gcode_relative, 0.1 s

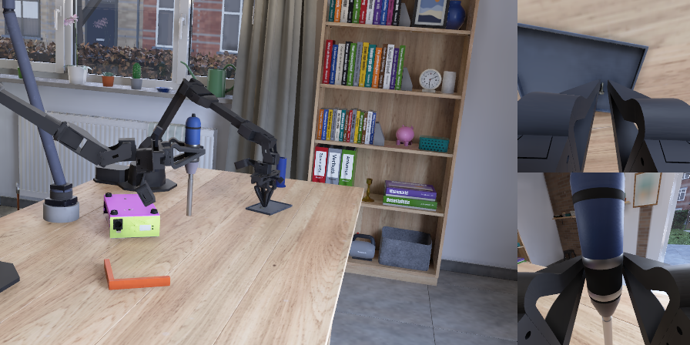R 499 -267 1057, 91 41 8, 42 -91 0, 34. L 526 357 784, 0 0 -100, -23 -97 0, 9. Camera 897 -1465 1298, -21 95 -22, 97 23 7

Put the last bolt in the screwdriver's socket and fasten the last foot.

T1 G91 G1 X0.0 Y0.0 Z0.0 A0.0 B0.0 C0.0 S29.5
T2 G91 G1 X0.0 Y0.6 Z-2.2 A0.0 B0.0 C0.0 S8.7
